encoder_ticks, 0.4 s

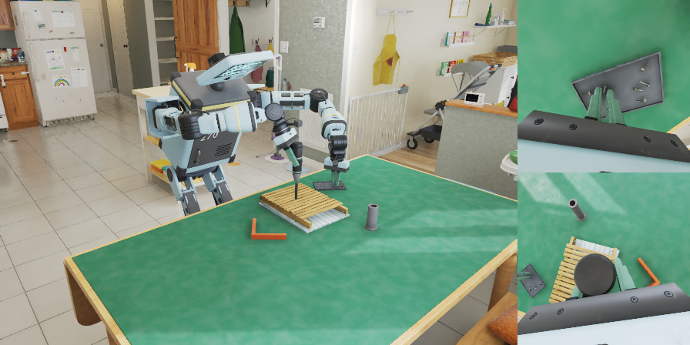R joints 125 12 -84 71 -103 73 -145, 673 -5 267, 45 22 -87, 43 -90 0, 36. L joints 125 54 -123 88 -84 63 -36, 531 390 21, 0 0 -100, -92 -38 0, 9. Torso joints 388. Base. Camera 1716 -1017 804, -73 57 -37, 62 78 0
3467,2190,1088,2854,878,2882,394,36,3472,2665,645,3051,1087,2760,1636,9,388,0,0,2048

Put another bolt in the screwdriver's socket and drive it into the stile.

3468,2191,1089,2857,878,2883,395,26,3466,2663,645,3049,1084,2755,1638,10,388,0,0,2048
